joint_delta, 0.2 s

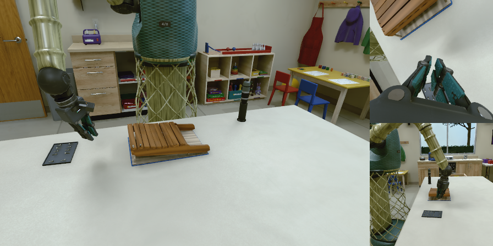R joints 114 18 6 91 -7 -41 -64, 713 -289 106, -26 20 -94, 81 -49 -33, 12. Torso joints 785. Base. Camera 1463 4 517, -89 8 -45, 8 100 2

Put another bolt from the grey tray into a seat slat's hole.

R505584508527481539322500 T502 B500500500
